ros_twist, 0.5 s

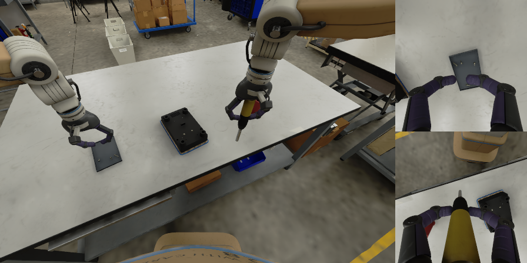R 458 -143 205, 0 3 -100, -9 100 3, 23, tips 0 -22 130, 0 18 131. L 427 347 109, 0 0 -100, -33 94 0, 17, tips 0 17 130, 0 -16 131. Base. Head 0 50. Camera 102 1 574, 64 0 -77, 0 -100 0

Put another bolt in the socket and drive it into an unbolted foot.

right_twist: {linear: {x: -0.006, y: 0.031, z: 0.009}, angular: {x: 0.49, y: 0.02, z: -0.14}}
right_gripper: {position: 0.008}
right_thumb: {thumb_x: 0.000, thumb_y: 0.000, thumb_z: 0.000}
right_index: {index_x: 0.000, index_y: 0.000, index_z: 0.000}
left_twist: {linear: {x: 0.005, y: 0.000, z: -0.094}, angular: {x: 0.00, y: 0.00, z: 0.00}}
left_gripper: {position: 0.016}
left_thumb: {thumb_x: 0.000, thumb_y: 0.000, thumb_z: 0.000}
left_index: {index_x: 0.000, index_y: 0.000, index_z: 0.000}
cmd_vel: {linear: {x: 0.000, y: 0.000}, angular: {z: 0.000}}
head: {pan: 0.00, tilt: 0.00}
